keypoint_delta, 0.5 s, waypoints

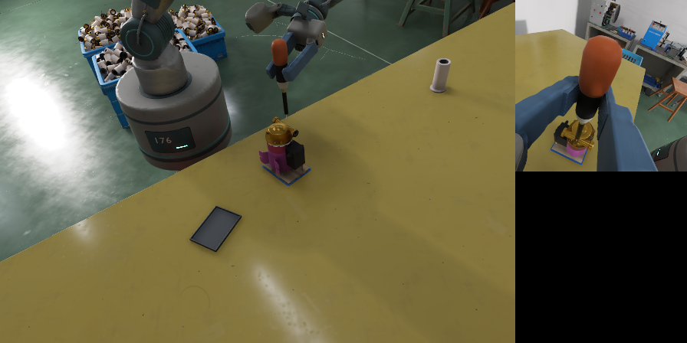R -27 497 812, -57 35 -74, -79 0 61, 28. Base. Camera 781, -9 71 70, 99 13 0

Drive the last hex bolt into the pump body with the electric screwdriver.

R501516501478498516522498482 B501499500
